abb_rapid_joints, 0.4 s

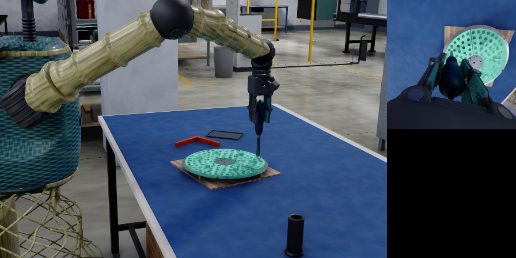R joints 125 22 51 86 -54 -71 -52, 828 -68 194, 0 1 -100, -99 -15 0, 34. Torso joints 512. Base. Camera 370 -1765 646, 12 95 -27, 99 -13 0
MoveAbsJ [124.5,21.5,50.5,85.9,-54.0,-70.7,-52.0], vmax, fine, tool0;
g_MoveTo 33.9;
Set_torso [512.3];
Set_base [0.0,0.0,0.0];

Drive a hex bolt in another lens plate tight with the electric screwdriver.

MoveAbsJ [124.1,21.0,50.6,84.7,-53.3,-71.9,-52.7], vmax, fine, tool0;
g_MoveTo 24.0;
